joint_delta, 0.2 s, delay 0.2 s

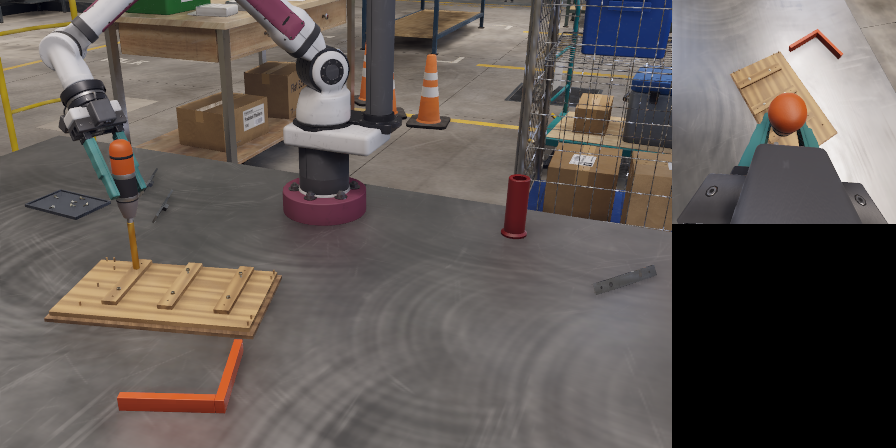R joints 39 39 89 13 84 -152, 401 -147 927, 21 57 -80, 94 -34 1, 34. Camera 1176 582 1318, -82 -39 -41, -42 91 -1

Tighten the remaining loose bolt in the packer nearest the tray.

R498500504502491502466
